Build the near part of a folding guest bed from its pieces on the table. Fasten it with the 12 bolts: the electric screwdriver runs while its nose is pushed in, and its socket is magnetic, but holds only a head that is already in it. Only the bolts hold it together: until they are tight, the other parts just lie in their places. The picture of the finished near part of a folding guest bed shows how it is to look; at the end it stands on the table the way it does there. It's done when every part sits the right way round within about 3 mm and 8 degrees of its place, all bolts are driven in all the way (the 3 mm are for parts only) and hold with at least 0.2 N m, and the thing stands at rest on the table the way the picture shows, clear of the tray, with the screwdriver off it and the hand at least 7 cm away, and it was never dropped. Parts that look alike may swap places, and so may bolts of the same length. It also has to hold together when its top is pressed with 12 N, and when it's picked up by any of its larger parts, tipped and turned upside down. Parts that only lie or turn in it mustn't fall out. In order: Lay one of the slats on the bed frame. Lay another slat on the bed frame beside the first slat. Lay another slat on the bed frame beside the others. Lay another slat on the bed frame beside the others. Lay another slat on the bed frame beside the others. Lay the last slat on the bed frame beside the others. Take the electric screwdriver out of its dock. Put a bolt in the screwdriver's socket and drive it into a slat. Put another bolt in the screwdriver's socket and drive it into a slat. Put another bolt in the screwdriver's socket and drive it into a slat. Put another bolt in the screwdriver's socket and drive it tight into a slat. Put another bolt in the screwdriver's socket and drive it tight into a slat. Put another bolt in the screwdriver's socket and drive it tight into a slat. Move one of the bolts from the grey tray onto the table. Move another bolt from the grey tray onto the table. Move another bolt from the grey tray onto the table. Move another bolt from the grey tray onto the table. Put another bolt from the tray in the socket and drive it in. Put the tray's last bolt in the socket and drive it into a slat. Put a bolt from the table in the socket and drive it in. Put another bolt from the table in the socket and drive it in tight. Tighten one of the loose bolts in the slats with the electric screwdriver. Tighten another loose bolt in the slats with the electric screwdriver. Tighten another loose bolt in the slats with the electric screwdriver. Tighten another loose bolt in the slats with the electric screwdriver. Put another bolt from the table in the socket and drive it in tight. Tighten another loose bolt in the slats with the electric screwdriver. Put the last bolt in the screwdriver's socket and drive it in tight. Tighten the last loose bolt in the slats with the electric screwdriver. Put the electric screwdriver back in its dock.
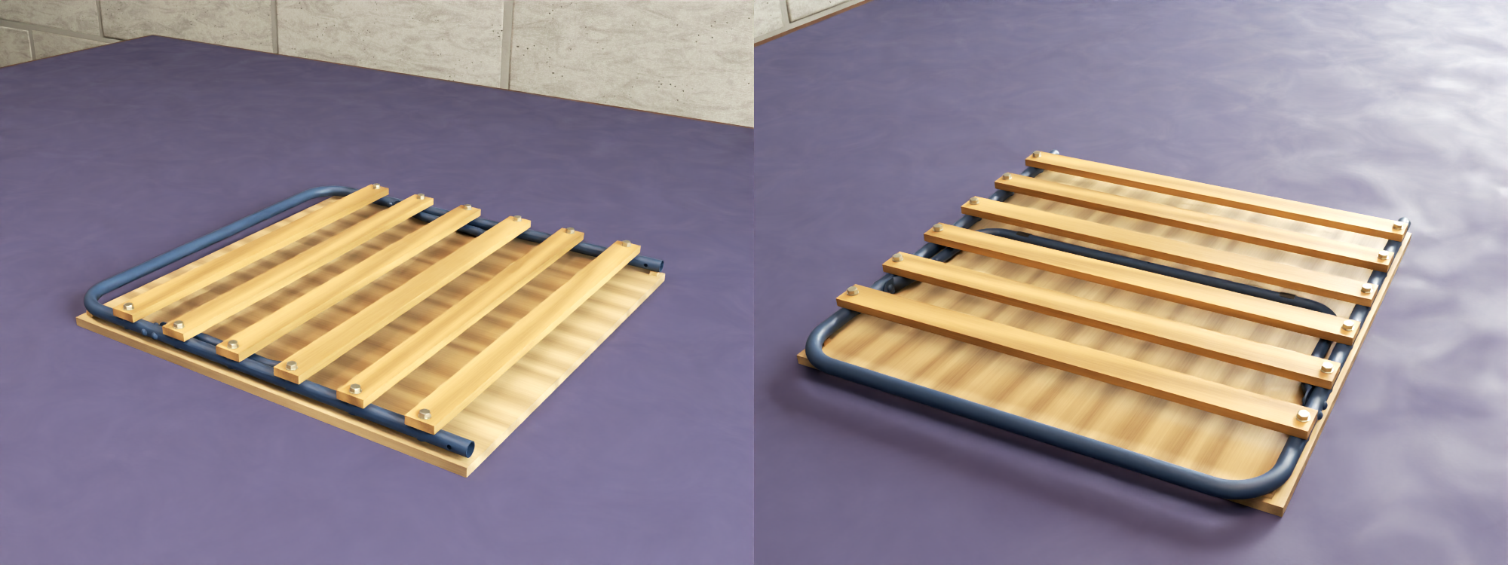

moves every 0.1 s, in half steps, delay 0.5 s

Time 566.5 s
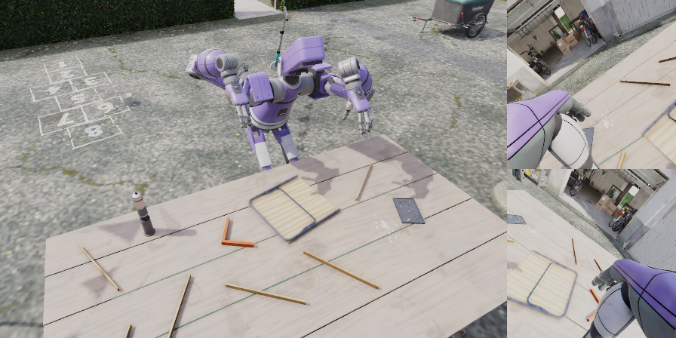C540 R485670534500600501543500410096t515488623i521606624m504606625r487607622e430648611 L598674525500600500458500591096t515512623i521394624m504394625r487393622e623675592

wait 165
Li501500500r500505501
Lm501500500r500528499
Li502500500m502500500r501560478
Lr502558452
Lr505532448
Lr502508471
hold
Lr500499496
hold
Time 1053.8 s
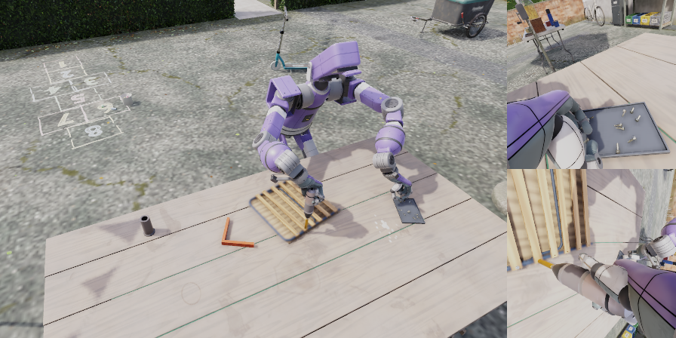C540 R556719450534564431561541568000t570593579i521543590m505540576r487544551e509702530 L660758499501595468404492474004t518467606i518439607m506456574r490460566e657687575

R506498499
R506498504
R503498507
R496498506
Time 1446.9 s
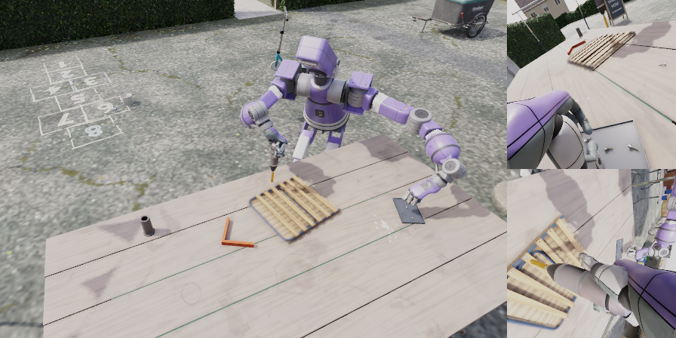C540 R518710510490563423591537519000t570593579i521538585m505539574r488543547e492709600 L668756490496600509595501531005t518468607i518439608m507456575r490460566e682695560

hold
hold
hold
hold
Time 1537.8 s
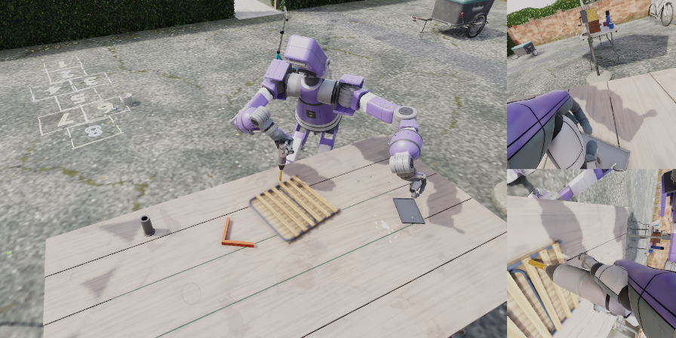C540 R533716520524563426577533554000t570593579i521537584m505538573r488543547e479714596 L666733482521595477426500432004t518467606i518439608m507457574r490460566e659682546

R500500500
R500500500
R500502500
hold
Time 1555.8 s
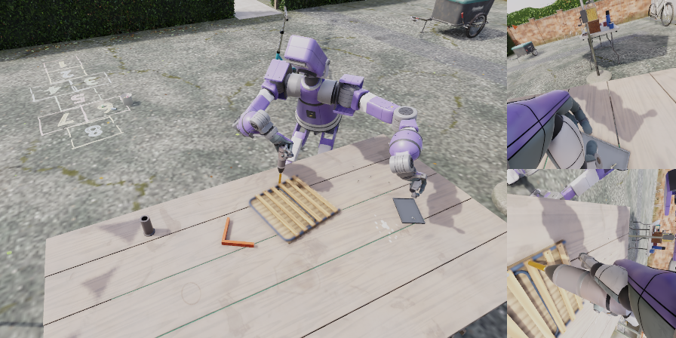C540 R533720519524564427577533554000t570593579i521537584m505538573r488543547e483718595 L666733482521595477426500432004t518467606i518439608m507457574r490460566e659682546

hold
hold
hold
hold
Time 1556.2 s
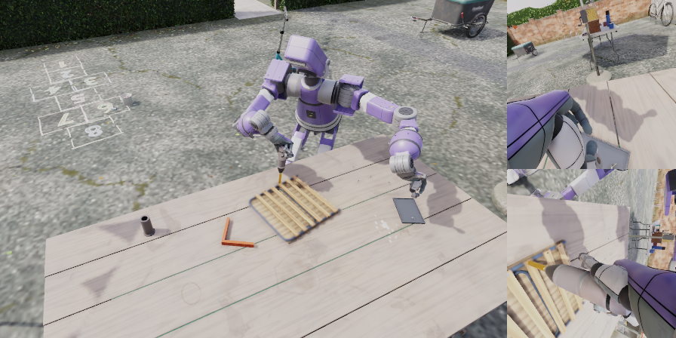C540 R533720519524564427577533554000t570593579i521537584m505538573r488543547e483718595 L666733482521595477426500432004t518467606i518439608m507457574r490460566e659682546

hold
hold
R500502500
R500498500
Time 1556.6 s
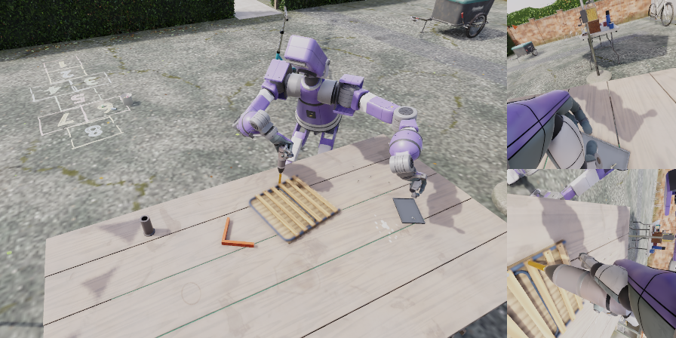C540 R533720519524564427577533554000t570593579i521537584m505538573r488543547e483718595 L666733482521595477426500432004t518467606i518439608m507457574r490460566e659682546

R496496495501500497500
R485498487506500490500
R474500477514500482500
R465504468520500477500
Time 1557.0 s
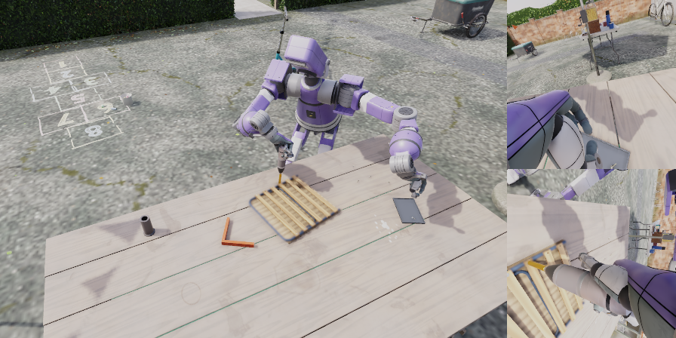C540 R533720519524564427577533554000t570593579i521537584m505538573r488543547e483718595 L666733482521595477426500432004t518467606i518439608m507457574r490460566e659682546

R464508466523500474500
R461512465526500470500e509466478
R465514468523502474500e506458480
R470512474517502481500
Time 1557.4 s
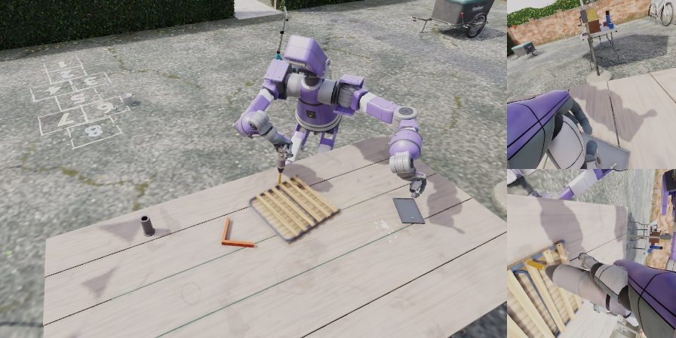C540 R531719517527565429579527556000t570593579i521537584m505538573r488543547e484717594 L666733482521595477426500432004t518467606i518439608m507457574r490460566e659682546

R482500486510502489500e503468488
R500482500502500499500
R515464513490500511500
R532452529479500526500
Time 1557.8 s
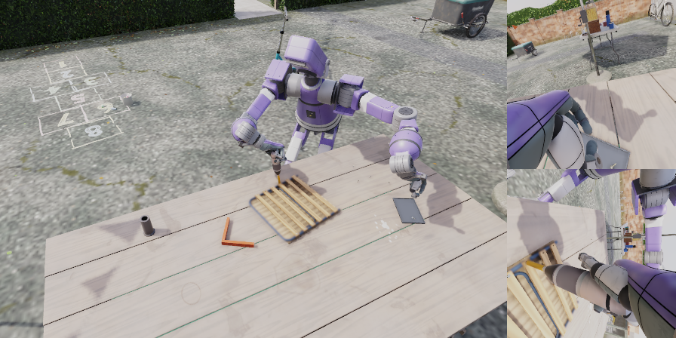C540 R524722511541570441581501558000t570593579i521537584m505538573r488543547e486710589 L666733482521595477426500432004t518467606i518439608m507457574r490460566e659682546

R544450541472502533500
R548456546472500533500
R543468539475500527500e477496517
R530482526483500519500
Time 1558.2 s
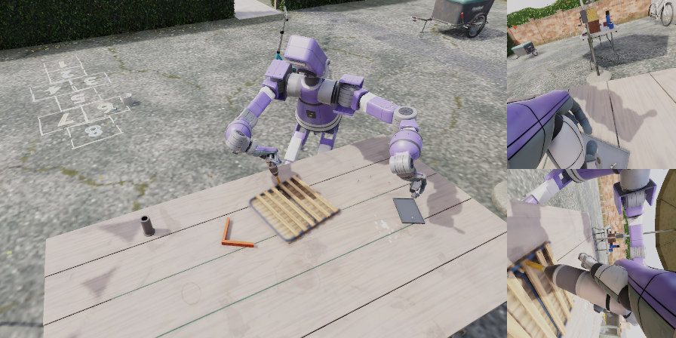C540 R522720509545570445581494558000t571593579i521537584m505538573r488543547e485706588 L665733482521595477426500432004t518467606i518439608m507457574r490460566e659682546

R517490516490498511500
R506496508498498505500
hold
hold
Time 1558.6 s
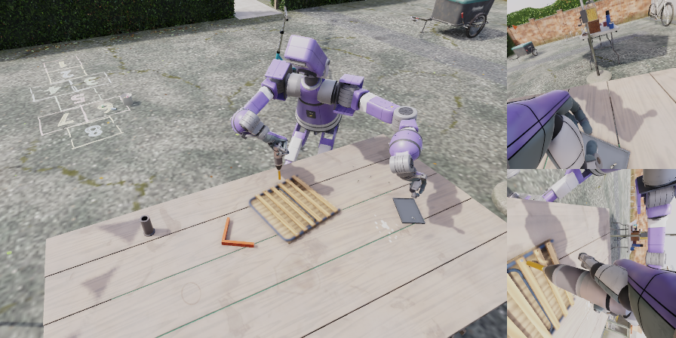C540 R530711516529566431580524556000t571593579i521537584m505538573r488543547e479708594 L666733482521595477426500432004t518467606i518439608m507457574r490460566e659682546

hold
hold
R500498500
hold
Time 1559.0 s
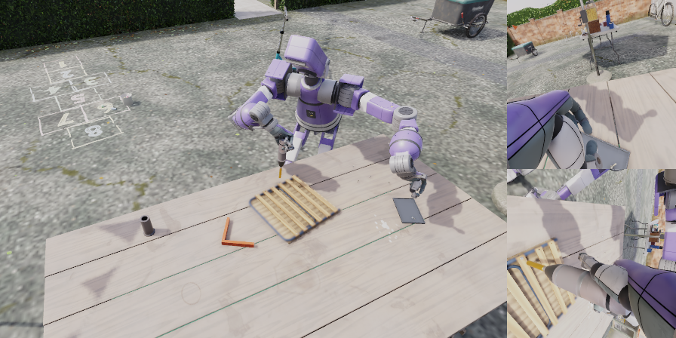C540 R533710519524563426577533554000t571593579i521537584m505538573r488543547e478708594 L666733482521595477426500432004t518467606i518439608m507457574r490460566e659682546

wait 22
L500504500
L500520500
L500538500
L500556500
L500566500
L500570500
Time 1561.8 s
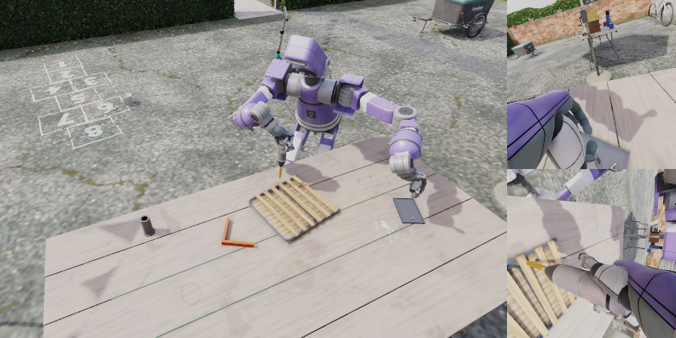C540 R533710519524563426577533554000t571593579i521537584m505538573r488543547e478708594 L666733482521595477426500432004t518467606i518439608m507457574r490460566e658682546

L500566500
L500558500
L500544500
L498522501
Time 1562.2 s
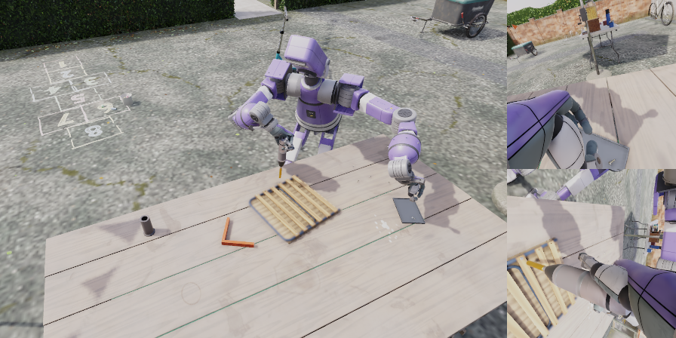C540 R533710519524563426577533554000t571593579i521537584m505538573r488543547e478708594 L666743482521595477427500432004t518467606i518439608m507457574r490460566e657686545

L498508501
hold
hold
hold
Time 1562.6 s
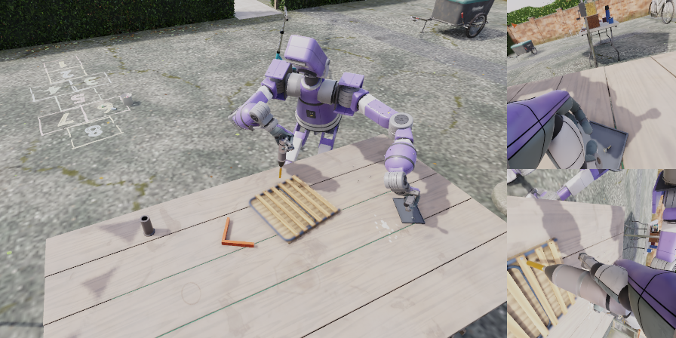C540 R533710519524563426577533554000t571593579i521537584m505538573r488543547e478708594 L666756481521595477427500432004t518467606i518439608m507457574r490460566e655690544

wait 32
L505504497
L510510493502498499500
L512518488
L511522486502498499500
L510522489500498500500
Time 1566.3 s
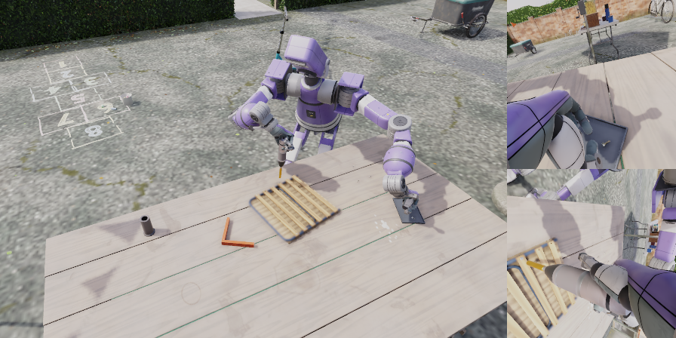C540 R533710519524563426577533554000t571593579i521537584m505538573r488543547e478708594 L665758481521595477426500432004t518467606i518439608m507457574r490460566e655691544

L508520494
L505516497
L502512499500500500500
L499508498
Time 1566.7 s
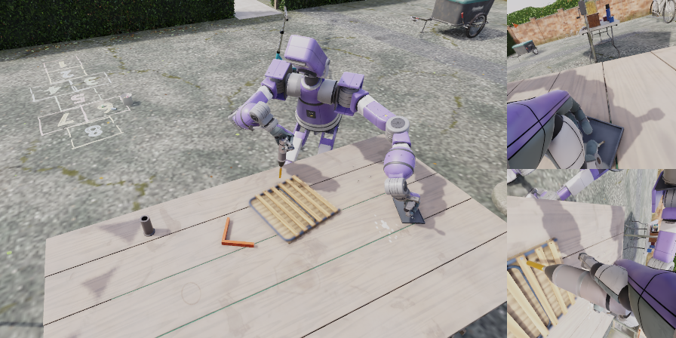C540 R533710519524563426577533554000t571593579i521537584m505538573r488543547e478708594 L668761479522595478427501431004t518467606i518439608m507457574r490460566e651693542

hold
hold
hold
hold
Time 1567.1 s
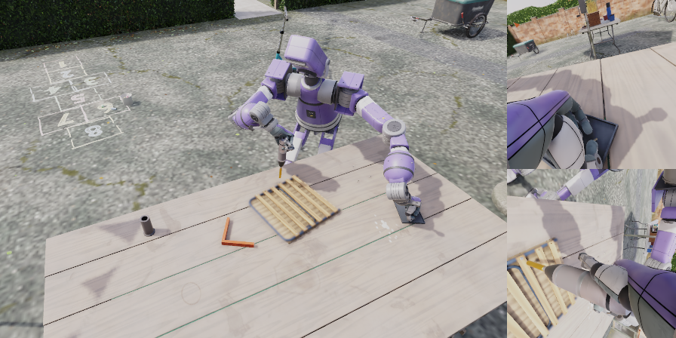C540 R533709519524563426577533554000t571593579i521537584m505538573r488543547e478708594 L669765478522595478428501431004t518467606i518439608m507457574r490460566e649695541

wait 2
L501502502
hold
L500502500
L500502500
L500504500
hold
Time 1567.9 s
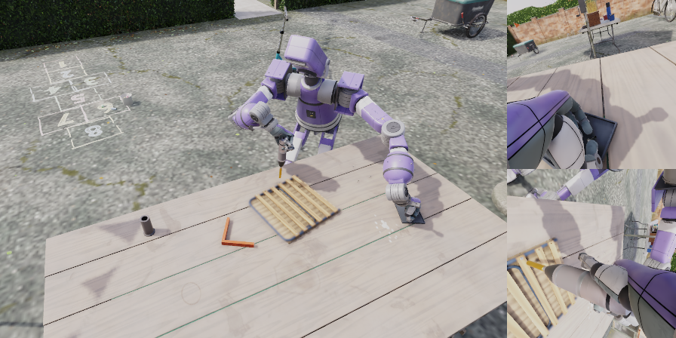C540 R533710519524563426577533554000t571593579i521537584m505538573r488543547e478708594 L669765478522595478428501431004t518467606i518439608m507457574r490460566e649696541

L500502500
L500504500
L500500500
hold
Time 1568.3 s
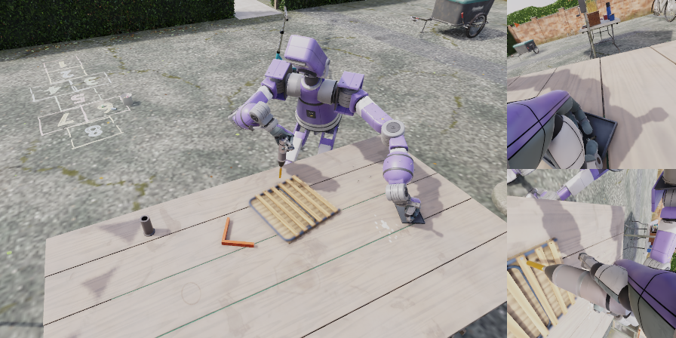C540 R533710519524563426577533554000t571593579i521537584m505538573r488543547e478708594 L669766478522595478428501431004t518467606i518439608m507457574r490460566e648696541

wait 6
L500502500
L500506500t500498500i500503500
Lt500498499i500503499
Lt500495498i500504498m500500497r500500497
Li500503498
Lm500500497r500500497
Lt500498500i500502500m500500497r500500497
Lm500500497
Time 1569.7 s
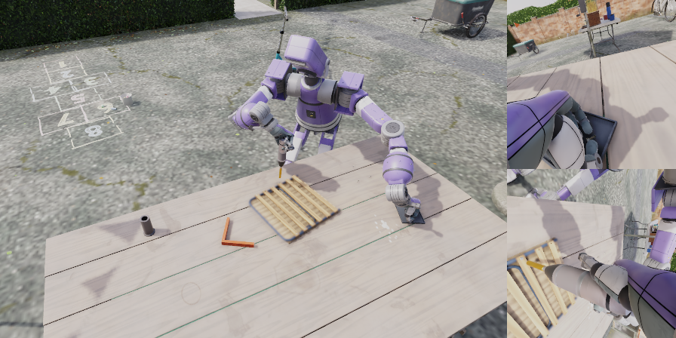C540 R533709519524563426577533554000t571593579i521537584m505538573r488543547e478708594 L669766478522595478428501431003t518466606i518440608m507457574r490460566e648696540

Lm500500497r500500497
Lt500498500i500502500m500500497r500499497
Lm500500497
Lt500498500m500500497r500499498
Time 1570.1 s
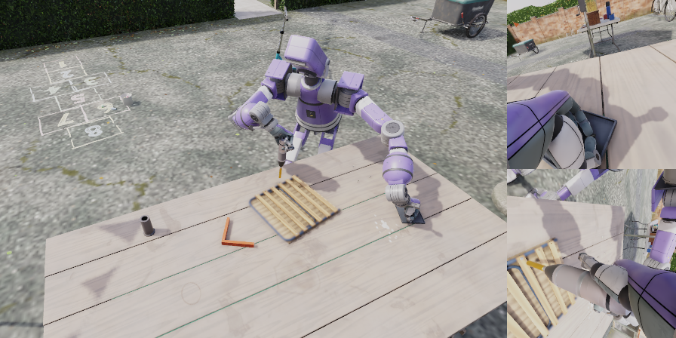C540 R533710519524563426577533554000t571593579i521537584m505538573r488543547e478708594 L669766478522595478428500431000t518462604i519444606m507457571r490460563e648696540

Lt500498500i500502500m500500497r500499498
Lm500499498
Lt500498500i500502500r500499499
Lm500499499r500499499
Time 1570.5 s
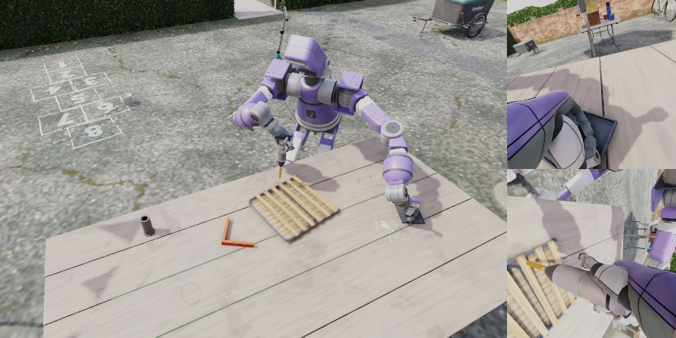C540 R533709519524563426577533554000t571593579i521537584m505538573r488543547e478708594 L669766478522595478428501431000t518461604i519445606m507456567r490459559e648696540

hold
Lt500497499i500503499
hold
hold
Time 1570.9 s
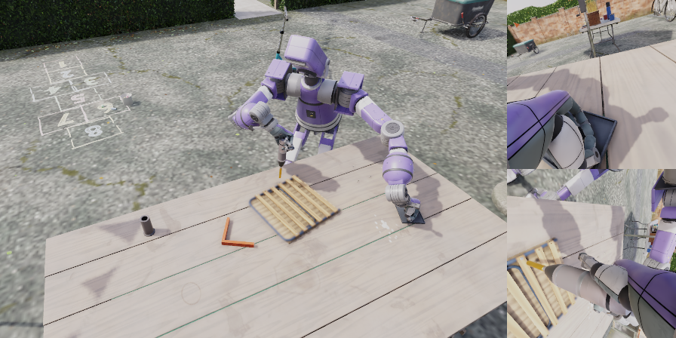C540 R533709519524563426577533554000t571593579i521537584m505538573r488543547e478708594 L669766478522595478428501431000t518460605i519446606m507456563r490458557e648696540

hold
L500498500t500498499i500502499m500500501
L500492500t500498500r500500501
L503484501i500502500m500500502r500500502
L501478502t500499500i500501500m500501503r500501503
L500470500m500501503
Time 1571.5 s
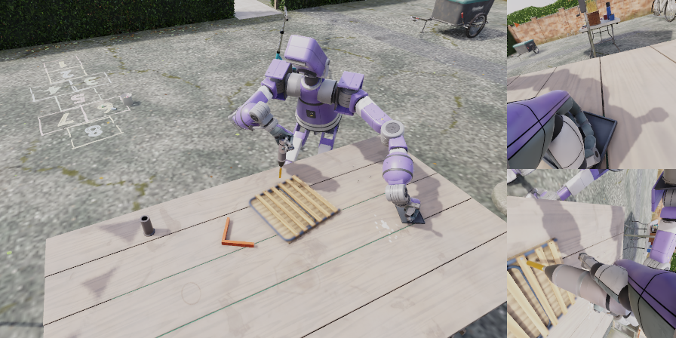C540 R533709519524563426577533554000t571593579i521537584m505538573r488543547e478708594 L669766478522595478428501431000t518459605i519446607m507455562r490457556e648696540

L500464500i500502499m500501503r500501502
L500474500
hold
Lr500500501
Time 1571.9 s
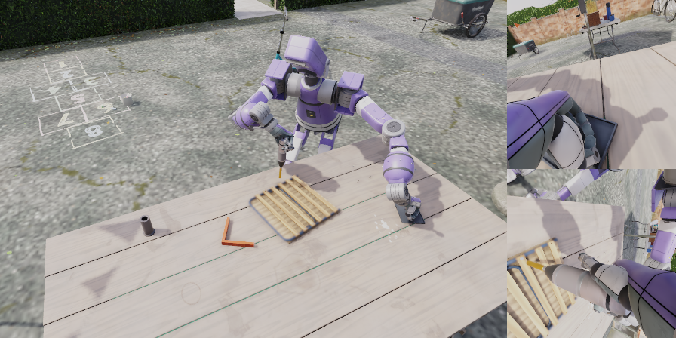C540 R533710519524563426577533554000t571593579i521537584m505538573r488543547e478708594 L669763478522595478428501431000t518459606i519446607m507456565r490458558e649695541

hold
hold
hold
hold
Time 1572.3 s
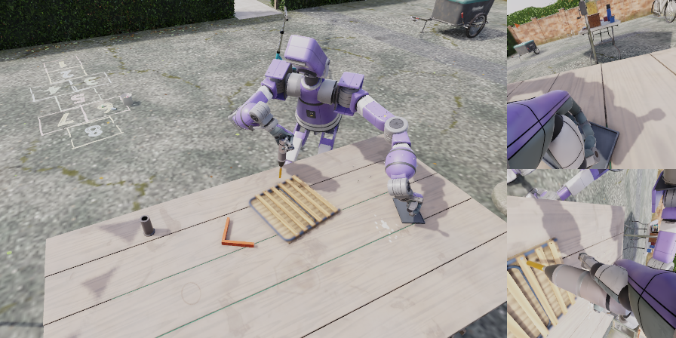C540 R533710519524563426577533554000t571593579i521537584m505538573r488543547e478708594 L669758478522595478428501431000t518459606i519446607m507457567r490459560e651692541

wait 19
R503492501502502499500 L499494503499498503500
R514476498503504496500 L491474509497496508500
R531460496503508492500 L479454517494494516500
R555456494504512485500 L466444525491488527500
R575466495502516481500 L453444536489482536500
R590484495502518481500 L442454545486478544500
R598500496502516481500 L432466552486476549500
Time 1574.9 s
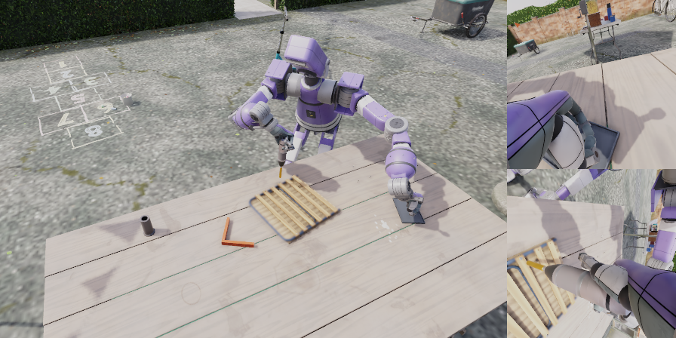C540 R534708519524563426579532553000t571593579i521537584m505538573r488543547e479707594 L668756479520595478429498430000t518459606i519446607m507457567r490459560e653691542

R598516497501514484500 L425476556489476552500
R590532499500512487500 L422486555493476550500
R575548500499508489500 L420492556499478549500
R558556501501506493500 L419498558505480548500
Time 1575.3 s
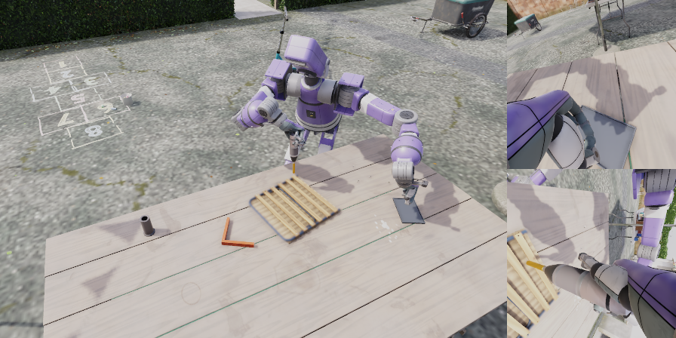C540 R548701517524561425587521544000t571593579i521537584m505538573r488543547e485707589 L657745486499595470441476423000t518459606i519446607m507457567r490459560e664686550

R538558502500502496500 L417504557512482548500
R523556502 L418508557518484547500
R512552503 L418512555524490546500
R507540501 L419514554529494546500t500498499
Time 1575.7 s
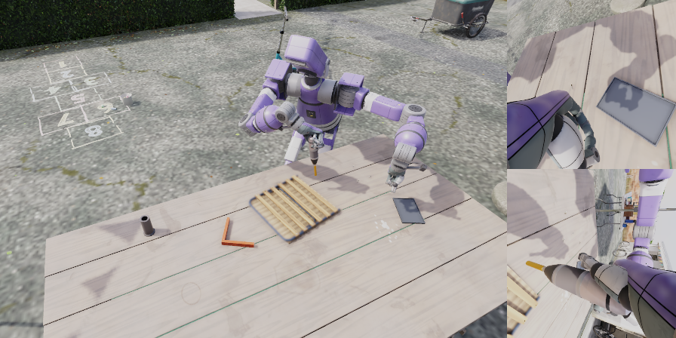C540 R567707516523559423592512536000t571593579i521537584m505538573r488543547e493714587 L640741497473588462467454418000t518459606i519446607m507457567r490459560e675686560

R503530501 L418522552534498548500
R500518500i500498494 L422528550536500547500
L427536546536504547500e483514477
L432544543536506547500
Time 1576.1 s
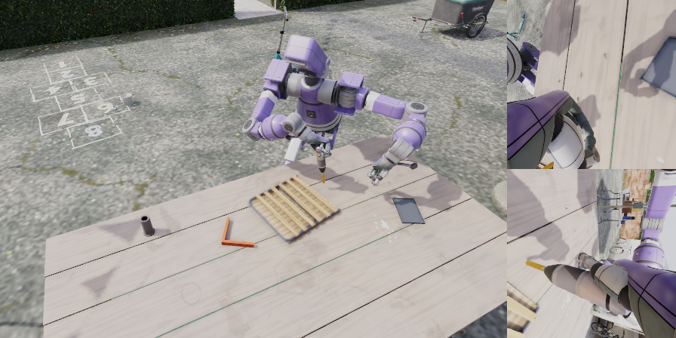C540 R573719516524558422593510535000t571593579i521537584m505538573r488543547e496722589 L622742509450580467491457410000t518459606i519446607m507457567r490459560e678687565

L439552534531506541500
L446558526524504533500
L450552517515502522500
L456544510508502512500
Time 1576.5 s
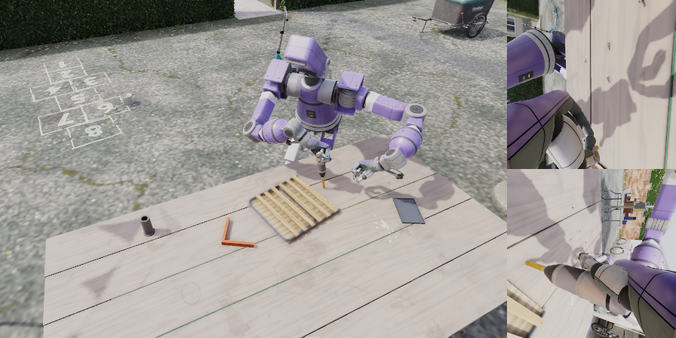C540 R574724516524558422593510536000t571593579i521537583m505538573r488543547e497725591 L605747521426565486502480402000t518459606i519446607m507457567r490459560e677690562

L464532504
L474524501
L485516501
L491512500
